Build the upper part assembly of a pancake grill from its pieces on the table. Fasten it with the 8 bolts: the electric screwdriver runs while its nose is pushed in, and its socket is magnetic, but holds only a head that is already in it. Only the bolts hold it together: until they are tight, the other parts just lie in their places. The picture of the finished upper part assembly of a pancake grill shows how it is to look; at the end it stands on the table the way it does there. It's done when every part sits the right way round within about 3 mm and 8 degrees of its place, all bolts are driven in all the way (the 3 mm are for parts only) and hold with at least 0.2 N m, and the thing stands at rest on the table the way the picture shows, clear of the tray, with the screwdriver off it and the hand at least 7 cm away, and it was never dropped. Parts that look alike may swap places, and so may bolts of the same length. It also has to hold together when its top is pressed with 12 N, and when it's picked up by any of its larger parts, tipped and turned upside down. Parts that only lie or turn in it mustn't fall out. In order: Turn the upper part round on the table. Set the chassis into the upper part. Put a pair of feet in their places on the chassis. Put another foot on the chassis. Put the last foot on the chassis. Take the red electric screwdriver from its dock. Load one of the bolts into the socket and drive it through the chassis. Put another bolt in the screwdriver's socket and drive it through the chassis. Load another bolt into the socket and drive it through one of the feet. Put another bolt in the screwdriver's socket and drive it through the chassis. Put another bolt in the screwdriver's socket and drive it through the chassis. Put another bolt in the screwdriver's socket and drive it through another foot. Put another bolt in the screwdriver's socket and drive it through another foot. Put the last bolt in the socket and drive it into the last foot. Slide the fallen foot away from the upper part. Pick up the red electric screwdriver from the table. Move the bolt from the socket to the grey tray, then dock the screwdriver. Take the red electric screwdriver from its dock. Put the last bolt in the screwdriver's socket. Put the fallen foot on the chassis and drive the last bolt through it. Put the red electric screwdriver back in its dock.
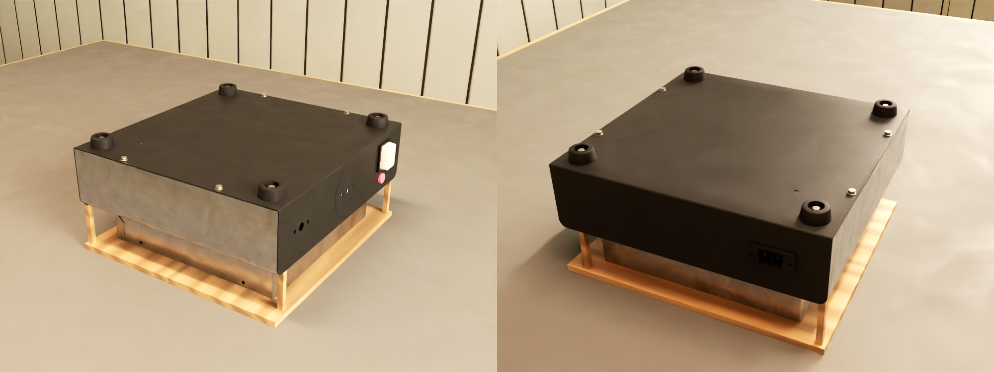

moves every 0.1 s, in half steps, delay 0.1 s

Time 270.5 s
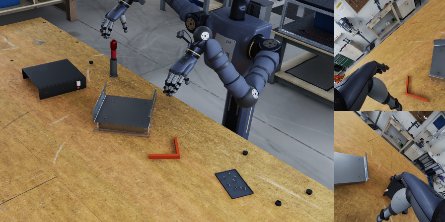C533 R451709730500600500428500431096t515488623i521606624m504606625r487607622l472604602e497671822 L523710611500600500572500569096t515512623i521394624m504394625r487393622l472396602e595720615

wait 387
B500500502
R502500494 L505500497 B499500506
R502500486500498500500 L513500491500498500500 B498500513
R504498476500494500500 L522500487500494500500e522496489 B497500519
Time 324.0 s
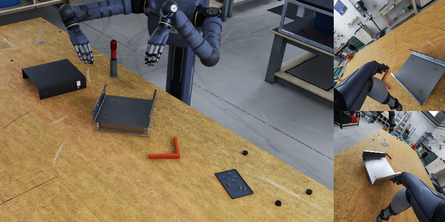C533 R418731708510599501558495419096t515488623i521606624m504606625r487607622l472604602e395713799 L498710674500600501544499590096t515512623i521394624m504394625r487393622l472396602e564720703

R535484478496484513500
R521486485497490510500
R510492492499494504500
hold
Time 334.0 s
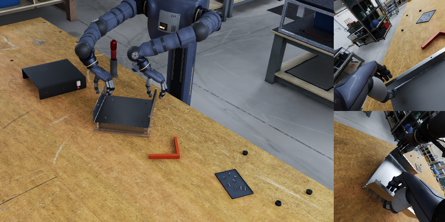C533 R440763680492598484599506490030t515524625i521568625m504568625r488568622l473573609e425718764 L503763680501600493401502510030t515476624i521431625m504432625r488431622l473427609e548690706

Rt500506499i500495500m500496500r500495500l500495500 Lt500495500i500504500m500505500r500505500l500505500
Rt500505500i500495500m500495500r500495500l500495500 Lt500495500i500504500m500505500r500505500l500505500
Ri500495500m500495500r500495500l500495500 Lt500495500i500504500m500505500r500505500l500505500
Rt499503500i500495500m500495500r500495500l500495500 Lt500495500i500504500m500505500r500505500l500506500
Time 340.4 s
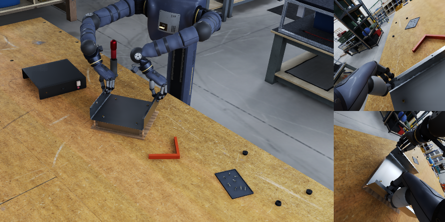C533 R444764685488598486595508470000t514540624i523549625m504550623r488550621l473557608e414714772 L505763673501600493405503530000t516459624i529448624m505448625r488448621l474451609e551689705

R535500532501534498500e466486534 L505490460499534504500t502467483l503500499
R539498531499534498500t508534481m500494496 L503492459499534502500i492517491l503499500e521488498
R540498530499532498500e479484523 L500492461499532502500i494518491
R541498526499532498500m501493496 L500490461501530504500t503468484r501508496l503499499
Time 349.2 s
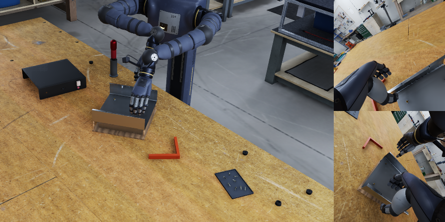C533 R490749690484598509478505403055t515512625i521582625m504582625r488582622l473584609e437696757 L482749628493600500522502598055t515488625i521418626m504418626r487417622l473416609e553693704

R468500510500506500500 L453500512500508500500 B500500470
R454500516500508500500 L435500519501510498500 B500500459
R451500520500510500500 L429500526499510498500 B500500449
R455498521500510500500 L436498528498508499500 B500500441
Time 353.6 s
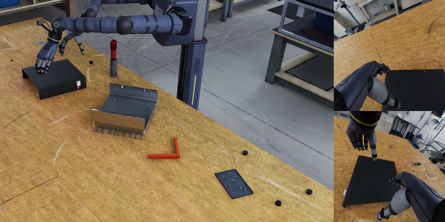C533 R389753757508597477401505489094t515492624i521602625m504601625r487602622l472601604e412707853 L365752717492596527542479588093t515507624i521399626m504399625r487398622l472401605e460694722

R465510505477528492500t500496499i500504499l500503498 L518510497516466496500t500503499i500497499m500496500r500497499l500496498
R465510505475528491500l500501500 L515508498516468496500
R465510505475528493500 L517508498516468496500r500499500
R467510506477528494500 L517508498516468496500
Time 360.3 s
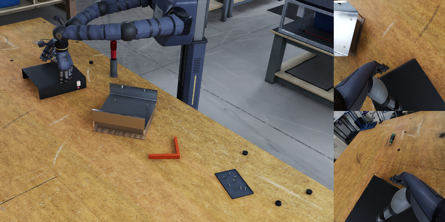C533 R357760759480557421425544550096t515487623i521605624m504606625r487607622l472603603e414726859 L379760716460579547449438559096t515512623i521395624m504394625r488393622l472396602e465699714

R501536502500502500500 L499534502
R502542501 L499540502500502500500
R502544499 L497542503
R503538497 L494538507
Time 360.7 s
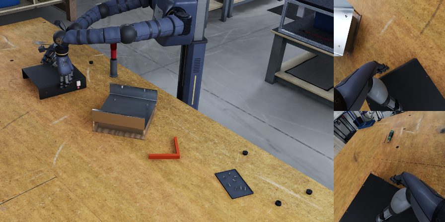C533 R358768759479557421426544551096t515487623i521605624m504606625r487607622l472603603e415730859 L379767716460579547449438560096t515512623i521395624m504394625r488393622l472396602e465702714

R506526493 L493526511
R509516490e503502490 L492516512
R510508486 L489508516
R511502482 L489504518
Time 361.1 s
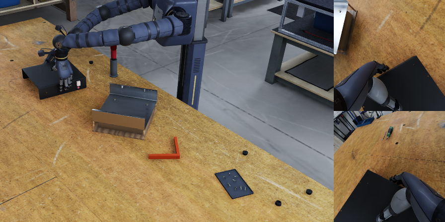C533 R359773757479557421426543551096t515487623i521605624m504606625r487607622l472603603e416733858 L377772718460579547449438560096t515512623i521395624m504394625r488393622l472396602e463706717

R514502479m501499500 L488502520
R517500476 L485502523m500503501
R520500474 L485502525r500504501
R520500472i499497501m500494502r500495501 L484502527i500505502m500507502
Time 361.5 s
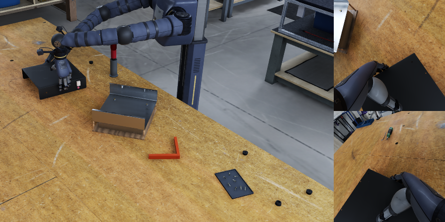C533 R360774756477558422426542553096t515488623i522609623m504611624r488611620l473604602e417733855 L375772720461580546448440561096t515512623i521390623m504388623r488388620l472396602e461707720

R521498470i499496502m500493502l499500500 L484500527m500510503r500508502
R521492468i499495502m500492502r500493502 L485496525i500509503m500512503r500510503
R521484470i499494502m500490502 L487488523i500510504m500515504r500512504
R521476470i499493503m500489503r500492503 L487480523i500512504m499517504r499514504
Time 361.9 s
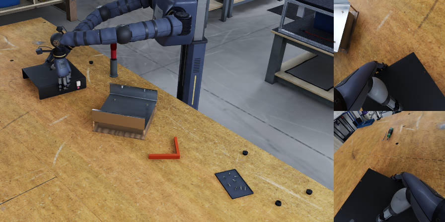C533 R360773755477559423426541553096t515487623i521610623m504612624r488611620l472605602e417733855 L375772721462581544447442562096t515512623i522388621m505385623r488386619l472395602e459707722

R522472473i499492503m500488503r500490503 L489472526i499513505m499519504r499516504
R522472473i499491503m500487503 L491472526507500504500i499515505m499520504r499517505e496482507
R520476472i500490504m500485503r500489503 L490476528i499515505m499521504r499518505
R520484472492496498500i500489504m501485503r501488503 L488482528i498516505m498522504r499518505
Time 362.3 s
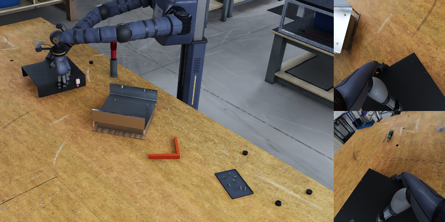C533 R360769755477559423426541554096t515488623i521610623m503612624r487611620l472605602e416731855 L375768720462581545448442562096t515512623i522390622m505387624r488388619l472396602e460704722

Rm501484503r501487504 Li498516505m498523503r498519505
R521492470i500489504m501483503 Li498516505m498523503
Ri500488504m501483503r501487504 Lm499523503r499519504
Rm501482503r501486503 Li499515504m499523502
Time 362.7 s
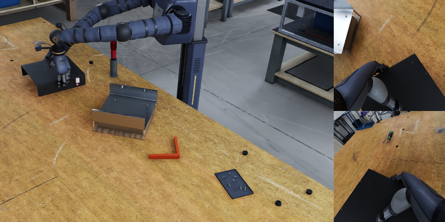C533 R360768756476559423427541555096t515488623i521608623m504610625r487610621l472604602e416729855 L375767720462581544448442562096t515512623i521393624m504391625r487391621l472396602e460703722

Ri499488504m501481503 L489492532r500518503
Ri499487504m500481502r500486503 Lm499522502
Rm500481502r500486503 Lm500522502
Rm500481502r500486503 Lm500522502
Rm501481502
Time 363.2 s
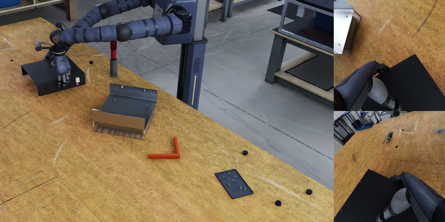C533 R359768756475560424427540555096t515488623i521607624m504609625r487608621l472604603e416729855 L375767719463582544447442563096t515512623i521395624m504392625r487393621l472396602e460703722

Ri499487504m501480502r501486503 Lm500522501
Rr501485503 Lm499523501
Rm501480502 Li500512503r500517504
Rm500479502l499501499
hold
Rl499502499
Rm501479501r500485503
Li499511503
Rm501478501l500502499 Lm500523502
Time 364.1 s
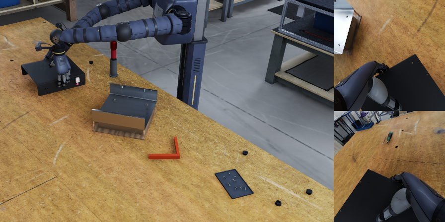C533 R359768756475560424427540555096t515488623i521606624m504608625r488607621l471604602e416729854 L375767719463582544447442563096t515512623i521395624m504393625r487393622l472396602e460703722

Lr500516503
Rm500478502
Ri500487503r501485504l501499500 Li500511503
Rl501499501 Lm500524501
hold
Rm500477502l500499501
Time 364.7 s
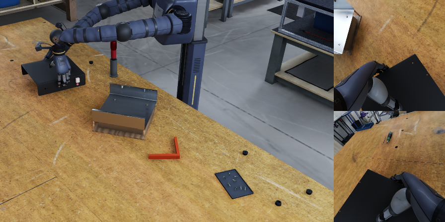C533 R359768756475560424427540556096t515488623i521606624m504607625r488607622l472605602e416729854 L375767719463582544447442563096t515512623i521395624m504393625r488393622l472396602e460703722

Rr500484503 Li499510502
Ri499488504
Lm499524501
Lr500516502
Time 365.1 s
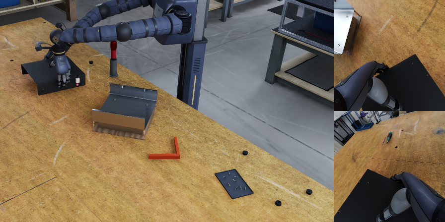C533 R359768756475560424427540556096t515488623i521606624m504607625r487607622l472604602e416729854 L375767719463582544447442563096t515512623i521395624m504393625r488393622l472396602e460703722

Rl500501500
Rm501476501 Li499511503
Li499513503m499524501
Rr501484502
Rl499502499
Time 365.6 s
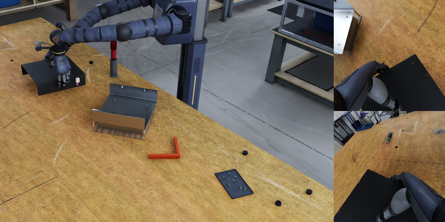C533 R359768756475560424427540556096t515487623i521606624m504607625r487607622l472603603e416729854 L375767719463582544447443563096t515512623i521396624m504393625r488394621l472396602e460703722

Lr499515503
Rl499502499
Rm500476502r500485503 Lm500524502
hold
Rl500499500
Ri499489503
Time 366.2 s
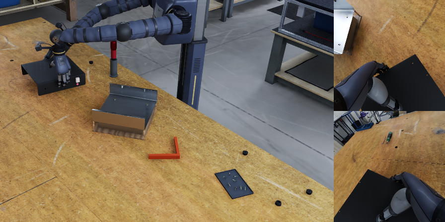C533 R359768756475560424427540556096t515487623i521605624m504607625r487607621l471605602e416729854 L375767719463582544447443563096t515512623i521396624m504394625r487394621l472396602e460703722

Li500513503r500514504
Rl501499501
hold
Rr501485503 Lr500514503
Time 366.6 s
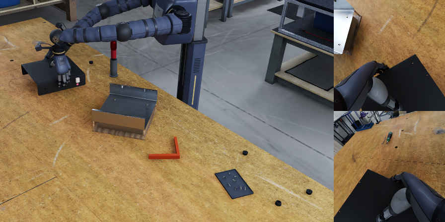C533 R359768756475560424427540556096t515487623i521605624m504607625r487607621l472604602e416729854 L375767719463582544447443563096t515512623i521396624m504393625r487393622l472396602e460703722

Rm501475501l500501500
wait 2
Rl499502499 Li499513503m499524501
Lr500514502
R528484466i500490503r501486504 L486484536
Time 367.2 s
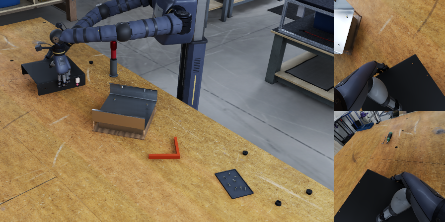C533 R359768756475560424427540556096t515487623i521605624m504607625r488607621l473603603e416729854 L375767719463582544447443562096t515512623i521396624m504393625r488393622l472396602e460703722

R529474471 L485472539
R530456473 L486456544
R529442477r500485503l500499500 L487444548
R528428481m500474501 L488430551
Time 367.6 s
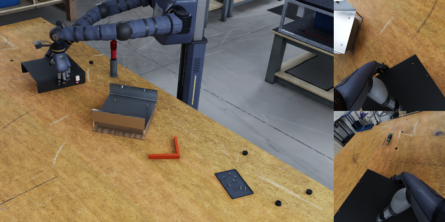C533 R359765757474560424428540556096t515487623i521606624m504607625r488607622l472605602e415728856 L375763720463582544447443563096t515512623i521396624m504393625r488393622l472396602e460701721

R529424485i499490503e489470509 L489422555
R529420485 L489420555
R531422486r500485502 L488424557m499525501
R533432494489492495500 L488432565509502507500e495462517
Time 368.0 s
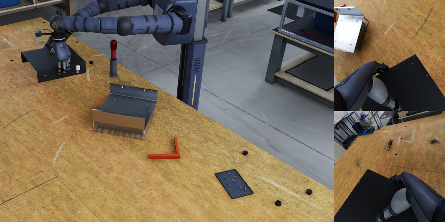C533 R360751761474560424428540556096t515488623i521605624m504607625r488607622l472604602e413722860 L376750724463582544447443562096t515512623i521396624m504393625r488393622l472396602e461694721

R534448505487492494500 L489444576507504504500
R534468513488492492500i499490503 L490460582507504504500
R534482513488494492500 L489474584507504504500
R532490503487494494500m500473501e501504527 L488484573507504504500
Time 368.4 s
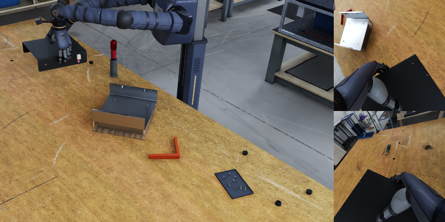C533 R361741769474559424429542557096t515488623i521606624m504607625r487607621l472604602e412718867 L376739732464583543447444564096t515512623i521395624m504393625r488393621l472396602e460688724

R530492490 L489490561
R529492479489490495500 L491494549
hold
hold
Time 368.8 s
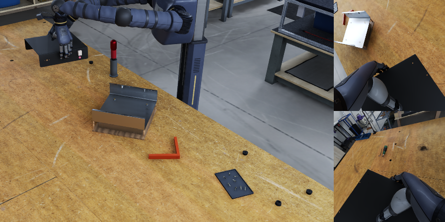C533 R362740775473558423430543557096t515488623i521606624m504607625r487607621l472604602e412718873 L376737738466584542448446566096t515512623i521395624m504393625r488393621l472396602e459686726

Lm499526501
Rr501485503
R527490464 L488492536r499514503
R527480464m501472501e501492488 L488484536
R527468464e501478488 L488472536m500527501
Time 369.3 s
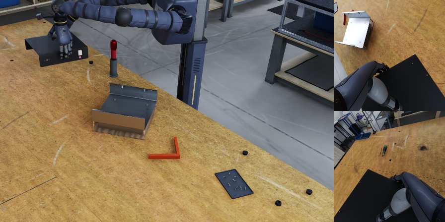C533 R362740775473558423431544557096t515488623i521606624m504607625r487607621l472604602e412718873 L376737738466584542448446566096t515512623i521395624m504393625r487393621l472396602e459686726

R527464464i500490503 L490468537
R528476464 L490478537
hold
hold
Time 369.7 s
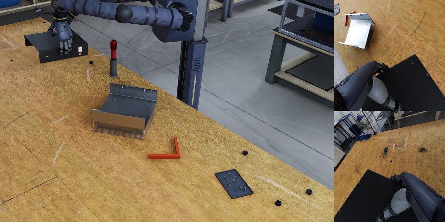C533 R362735775473558423431544557096t515488623i521606624m504607625r488607621l472604602e412714873 L376732738466584542448446566096t515512623i521395624m504393625r487393621l472396602e459682726

Lr500515504
Ri499490503 Lm499528501
hold
Rm500471501
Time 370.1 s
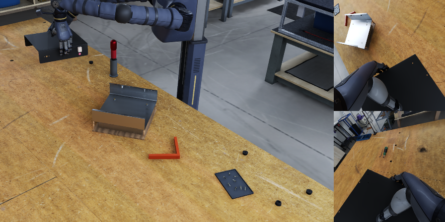C533 R362735775473558423431544557096t515488623i521606624m504607625r488607621l472604602e412714873 L376732738466584542448446566096t515512623i521395624m504393625r488392622l472396602e459682726

Rr500485504 B500500501
R528494460 L489496532r500516503 B500500503
R529494456490488497500 L493496527509498507500 B500500506
R532492453 L496496524 B500500508
R532492451491488495500 L496496522511498507500m499529500 B500500510
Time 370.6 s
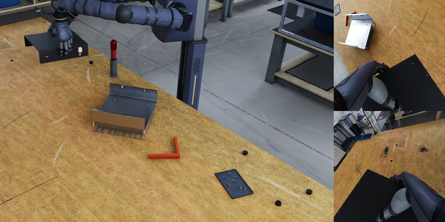C533 R362735773474558423430543556096t515488623i521606624m504607625r488607622l472604602e411714872 L377732736466584541447446566096t515512623i521395624m504393625r488393622l472396602e460682725

R532492453489488495500r500484503 L494496523 B500500512
R531492455 L493494525511498507500r500516502 B500500513
R531492457490488497500m500470501 L493494527 B500500514
R532492459 L490494528 B500500516
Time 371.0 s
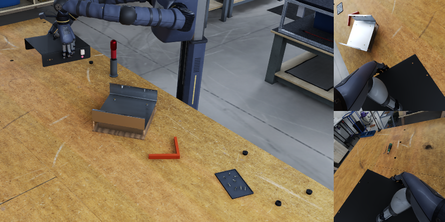C533 R365735765477558422428544553096t515488623i521606624m504607625r487607622l472604602e410714866 L382733729464584540444446563096t515512623i521395624m504393625r488393622l472396602e465682721

R532492459491488495500r500484502 L490496528511498507500i499513503 B500500517
R532494459 L490496528 B500500517
Lr500515503 B500500517
R532492465r501485503 L485494531 B500500517
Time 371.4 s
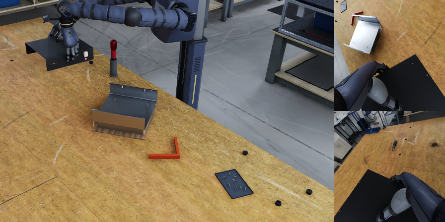C533 R368735756482558421424543549096t515488623i521606624m504607625r487607621l472604602e408714859 L387733721462584538440446560096t515512623i521395624m504393625r488394621l472396602e471682717

Lm500529501 B500500517
B500500517
Lr500514503 B500500517
B500500516
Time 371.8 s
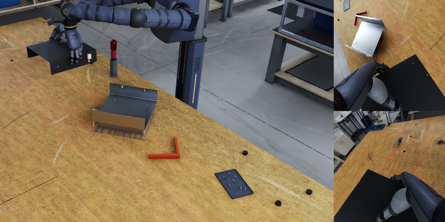C533 R372735748486558420422543545096t515488623i521606624m504607625r487607621l472604602e406714852 L393732713460584536437446556096t515512623i521395624m504393625r488394621l472396602e477682714

R533492472m501470501 L480496536 B500500514
R530492475 L477496537 B500500512
R529494479 L476496541508502508500r499515504 B500500511
R529494479m500469501 L477494539 B500500510
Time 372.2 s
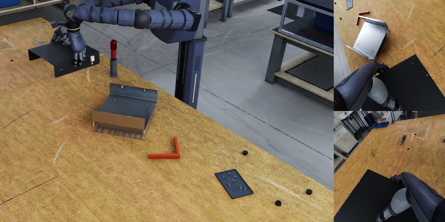C533 R375735741490558419420543542096t515488623i521606624m504607625r488607621l472604602e405714848 L397733708458584534435446554096t515512623i521395624m504393625r488393621l472396602e481682712

R531492477489492493500 L477494539 B500500508
R531492479 L475496539510502509500 B500500506
R528492481491492495500 L472496540r500515503
R528492481491492495500i500491502 L472496542508502508500 B500500501
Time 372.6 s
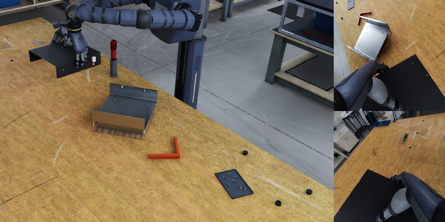C533 R377735739491558419420544540096t515488623i521606624m504607625r488607621l472604602e404715846 L399732706458584533434446553096t515512623i521395624m504393625r487393622l472396602e482682712

R528494481491492493500 L474496543 B500500501
R531494477 B500500502
R535492470m500469500 L481496532 B500500504
R539492465 L484496527 B500500506
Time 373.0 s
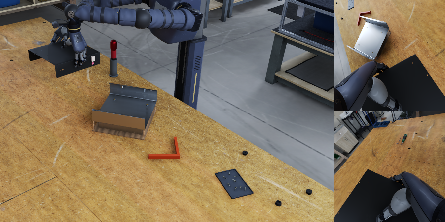C533 R376735741490558419420544541096t515488623i521605624m504606625r488606622l472604602e404715847 L398732707458585533434447553096t515512623i521395624m504393625r487393622l472396602e482682714

R540492461491488495500 L487496523 B500500508
R540494461m500470500 L487496523 B500500509
R539494463491488493500i499493501r500486503 L487496525509498511500 B500500510
R541494466i499494501 L484496527 B500500512
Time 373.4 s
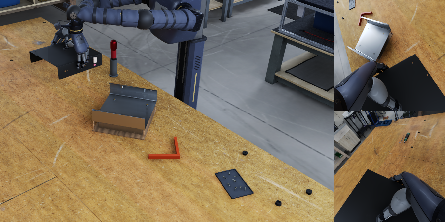C533 R378735736492558419419543539096t515488623i521605624m504606625r488606622l472604602e404715843 L402732703458585532433447552096t515512623i521395624m504393625r487393622l472396602e485682712

R541492464491488493500r500487503 L485494525m499530501r500515502 B500500513
R541492464i500495501r501487503 L485494525508498508500 B500500514
R541492466491488493500i500496501 L484496527 B500500515
R540494467m501471500 L482496526 B500500516
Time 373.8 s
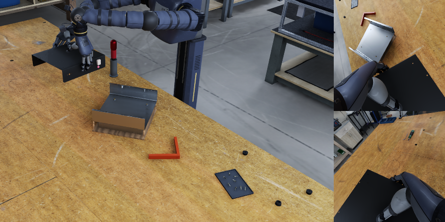C533 R383735729496558419417544535096t515487623i521605624m504606625r487606622l472604602e403715837 L408732697456584530431446548096t515512623i521395624m504393625r487393621l472396602e490682709

R540492467i500497500 L482494526 B500500517
R541492470491488493500 L482494526r500515503 B500500517
R541492472i500498500 Lm500530501 B500500518
R540494474 L480496528 B500500518
